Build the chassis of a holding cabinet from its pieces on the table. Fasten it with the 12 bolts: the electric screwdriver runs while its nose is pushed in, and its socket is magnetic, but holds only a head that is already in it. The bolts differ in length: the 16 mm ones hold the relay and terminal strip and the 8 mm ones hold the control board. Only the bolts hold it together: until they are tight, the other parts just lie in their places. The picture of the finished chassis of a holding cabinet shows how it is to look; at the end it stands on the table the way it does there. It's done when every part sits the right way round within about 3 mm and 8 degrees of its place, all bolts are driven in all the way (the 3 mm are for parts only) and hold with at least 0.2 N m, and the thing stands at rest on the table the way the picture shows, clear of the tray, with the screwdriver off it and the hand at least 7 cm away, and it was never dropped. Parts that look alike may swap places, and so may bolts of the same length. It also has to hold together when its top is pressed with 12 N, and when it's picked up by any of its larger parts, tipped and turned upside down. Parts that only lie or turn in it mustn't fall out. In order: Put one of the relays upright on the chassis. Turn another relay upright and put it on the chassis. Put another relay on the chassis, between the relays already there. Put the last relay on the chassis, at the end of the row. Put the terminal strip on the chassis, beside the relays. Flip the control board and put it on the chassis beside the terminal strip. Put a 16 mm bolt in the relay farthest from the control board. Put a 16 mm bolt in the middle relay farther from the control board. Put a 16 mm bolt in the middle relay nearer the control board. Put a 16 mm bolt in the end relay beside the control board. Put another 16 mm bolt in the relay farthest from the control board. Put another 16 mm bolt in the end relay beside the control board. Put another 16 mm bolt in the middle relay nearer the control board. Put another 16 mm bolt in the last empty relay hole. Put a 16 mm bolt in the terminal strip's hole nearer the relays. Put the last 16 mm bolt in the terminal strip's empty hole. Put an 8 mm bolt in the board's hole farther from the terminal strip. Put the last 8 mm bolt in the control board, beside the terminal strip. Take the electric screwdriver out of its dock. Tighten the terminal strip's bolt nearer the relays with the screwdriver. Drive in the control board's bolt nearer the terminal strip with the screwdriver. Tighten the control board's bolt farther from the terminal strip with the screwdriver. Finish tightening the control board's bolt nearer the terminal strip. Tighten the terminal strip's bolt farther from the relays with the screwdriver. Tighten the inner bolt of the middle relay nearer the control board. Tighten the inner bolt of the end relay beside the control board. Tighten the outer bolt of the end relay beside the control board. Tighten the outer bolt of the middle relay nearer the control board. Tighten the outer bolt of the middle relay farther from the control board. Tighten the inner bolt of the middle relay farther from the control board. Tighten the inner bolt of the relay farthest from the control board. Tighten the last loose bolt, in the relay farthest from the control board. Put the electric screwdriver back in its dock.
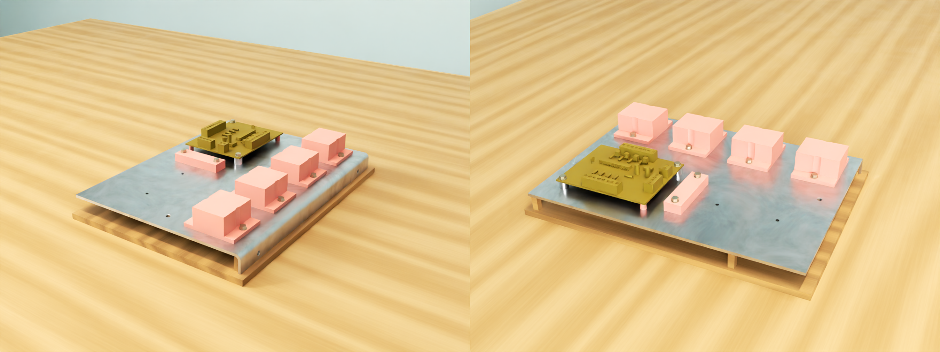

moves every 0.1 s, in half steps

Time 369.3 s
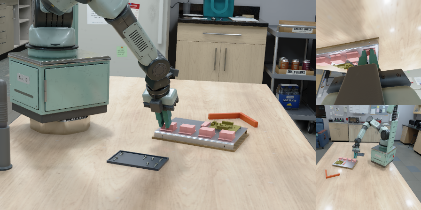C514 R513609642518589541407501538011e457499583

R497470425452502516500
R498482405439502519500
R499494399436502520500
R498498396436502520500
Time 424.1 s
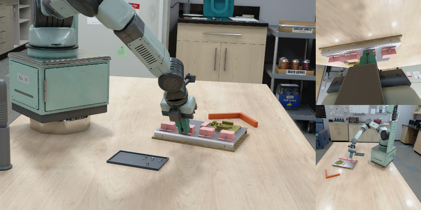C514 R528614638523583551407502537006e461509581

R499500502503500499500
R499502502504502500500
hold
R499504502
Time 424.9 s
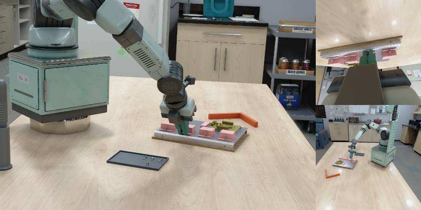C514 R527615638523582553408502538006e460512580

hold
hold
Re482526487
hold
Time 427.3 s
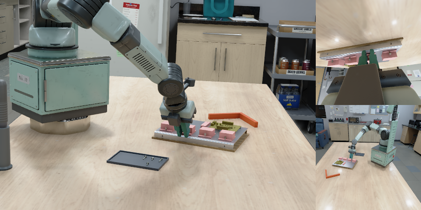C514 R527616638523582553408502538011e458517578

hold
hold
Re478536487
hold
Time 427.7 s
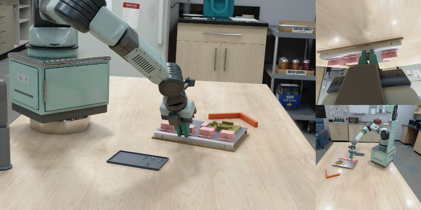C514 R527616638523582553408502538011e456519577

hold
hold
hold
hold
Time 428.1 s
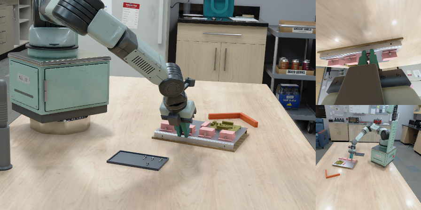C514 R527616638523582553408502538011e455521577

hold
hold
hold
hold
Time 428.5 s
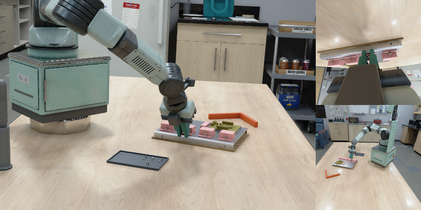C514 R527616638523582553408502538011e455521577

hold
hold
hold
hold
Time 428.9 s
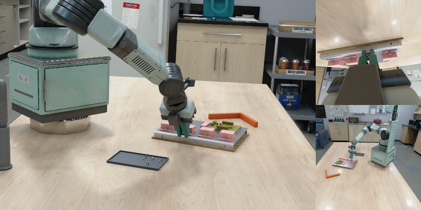C514 R527616638523582553408502538011e455521577

hold
hold
hold
hold
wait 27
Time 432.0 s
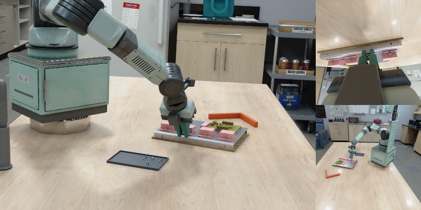C514 R527616638523582553408502538011e455521577

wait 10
R502498501
R502490501
R498478499497500501500
R490464484487500504500
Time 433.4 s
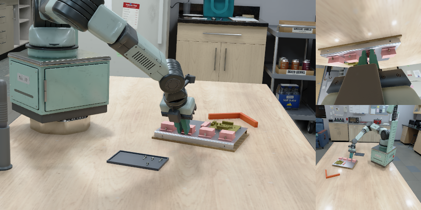C514 R527613638523583551408502538011e455519577

R481454466472500511500
R471462450457500519500
R464476437444498523500
R461488431438498525500
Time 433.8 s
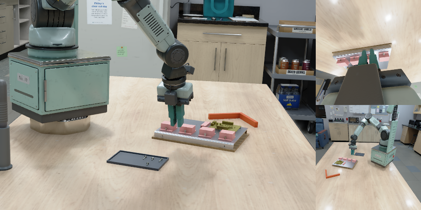C514 R520606626510598519407502537011e463492588

R459494430436500524500
R456498431436500526500
R456500431436498526500
R454502432436498526500
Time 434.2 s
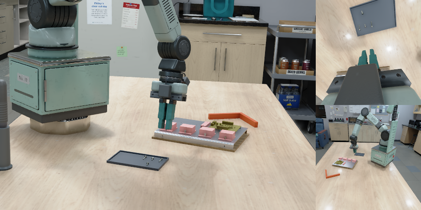C514 R511606611491596472406501535011e478478609

R454504435436500524500
R455512437436500524500
R458520441439498523500e573570546
R465526453451498518500
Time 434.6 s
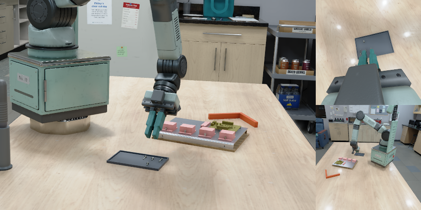C514 R501608599476572435406501535011e493487622

R473532469464498513500
R484534483479500510500
R492528494
R496516498
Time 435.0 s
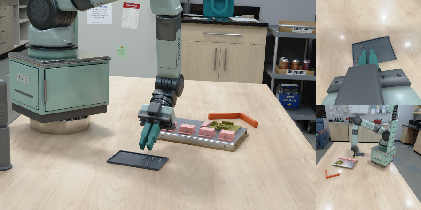C514 R498614595473562426406500535011e500499625

hold
hold
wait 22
R500508500
R501518498
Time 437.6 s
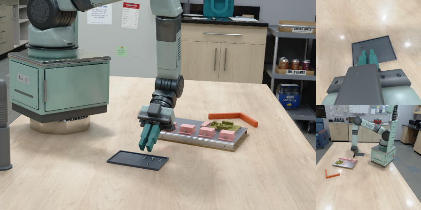C514 R498615595473562426406500535011e501500625

R501522498
R500520500
R500514500
R500508500498500499489
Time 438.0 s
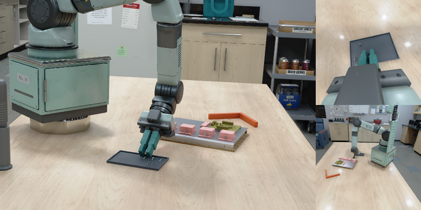C514 R498619595473562426406500535011e502504625

hold
hold
hold
hold
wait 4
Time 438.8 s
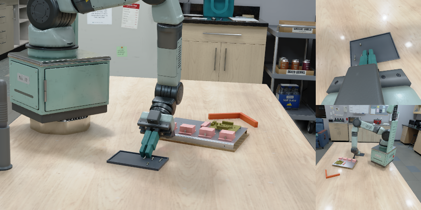C514 R498620595473561425406501535006e502504625

Re509494522
hold
hold
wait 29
R500500500
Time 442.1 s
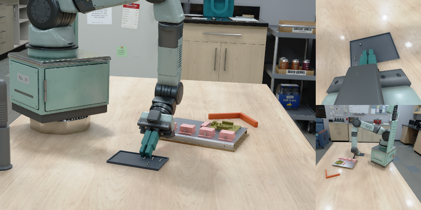C514 R498620595473561426406500535006e503504628

R500488500
R503472504505500498500
R513452513517502493500
R524440528532504489500
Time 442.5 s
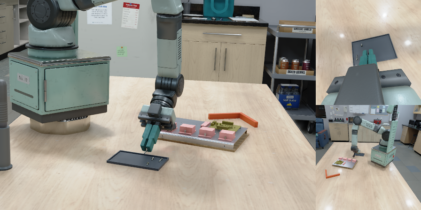C514 R500614597474566430406501535006e500495627

R539444547549506482500
R554452563563508478500
R562466573566510475500
R567480581566512475500
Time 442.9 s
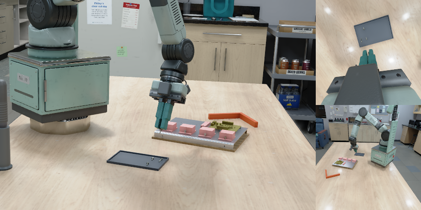C514 R510603609484592465409500540006e483477617

R571492590566516475500
R573498599565520472500
R570498602559524471500
R566496600550528471500
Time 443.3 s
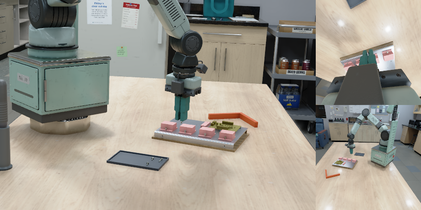C514 R526602630502599510415497552006e475482603

R562498603541532471500
R556504602534536472500
R546516590522534473500
R538524580515530474500
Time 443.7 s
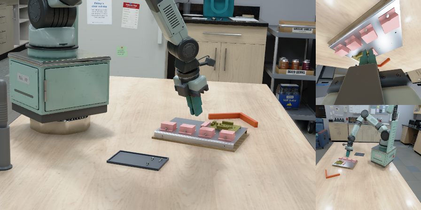C514 R538603650528591530429498571006e481483608

R528528556510522480500e572480619
R515530528504514488500
R505530512
R502526505
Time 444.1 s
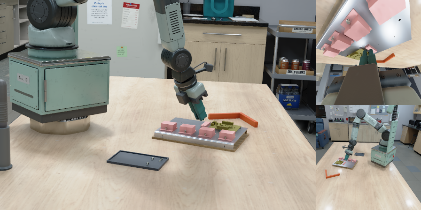C514 R542609659541586530438502578006e493482626

R502518501
R500510500
R500504500
hold
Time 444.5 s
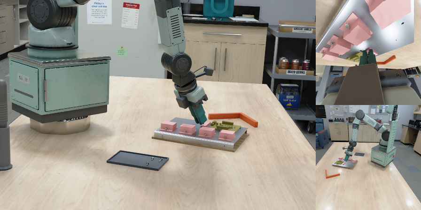C514 R542612659540586530438502578006e494484627

hold
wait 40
R500502500498500499500
R500504500
R500504500
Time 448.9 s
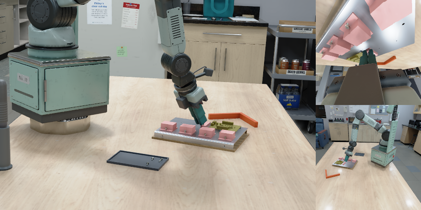C514 R542612659541586529438503578006e495484628

R500506500
R500508500
hold
hold
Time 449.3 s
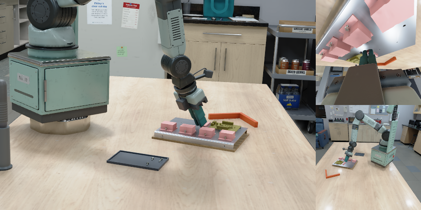C514 R542613659541586529438503578006e496485629

hold
hold
Re508494529
hold
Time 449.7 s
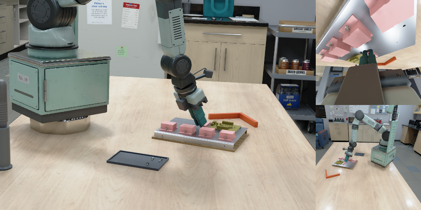C514 R542613659541586530438503578006e496485631

hold
hold
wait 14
R500502500
R500504500
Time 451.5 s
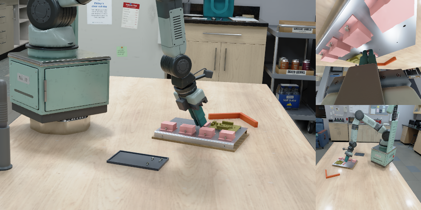C514 R542614659541586530438502578006e497485632

R500506500
R500506500
R500504500
R500504500500500500515
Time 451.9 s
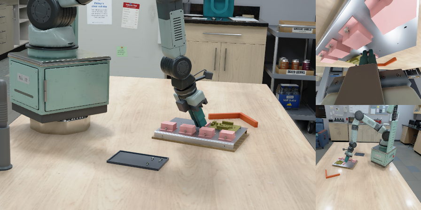C514 R543615659541586530438503578006e497486632

R500502500500500500505
hold
hold
hold
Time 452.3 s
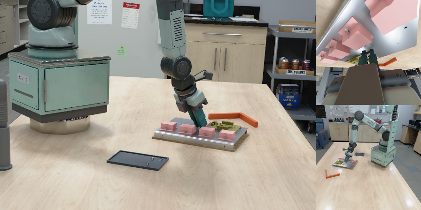C514 R543615659541586530438503578011e498486632

hold
hold
hold
hold
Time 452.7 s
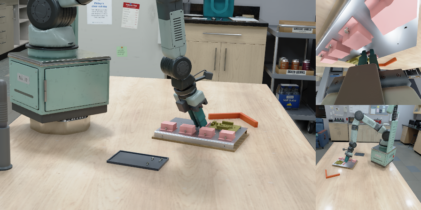C514 R542615659541586530438503578011e498486632

hold
hold
Re512494547
hold
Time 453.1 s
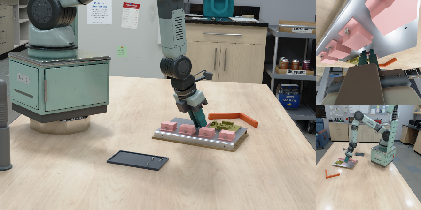C514 R542615659541586530438502578011e499485636

hold
hold
hold
hold
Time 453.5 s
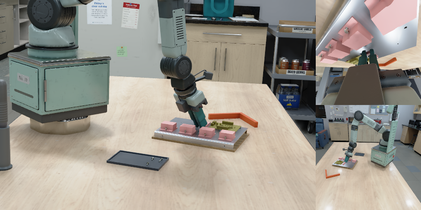C514 R542615659541586530438502578011e499485638

hold
hold
hold
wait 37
R500498500
